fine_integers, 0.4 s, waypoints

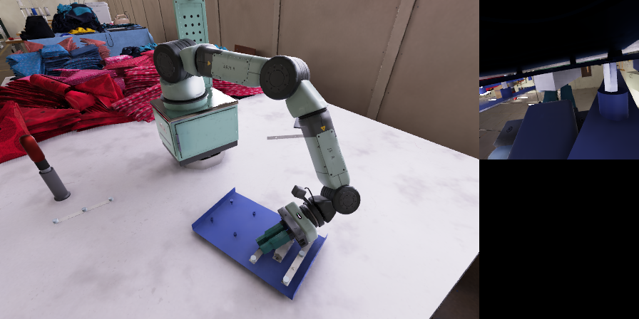R 505 -77 48, -19 -92 -35, 98 -20 0, 11. Camera 772 -308 553, -69 44 -58, 56 83 -3
50549,-7667,4814,16383,13375,-11456,1116

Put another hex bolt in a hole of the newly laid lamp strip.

50585,-7671,6019,16546,13537,-11314,1116
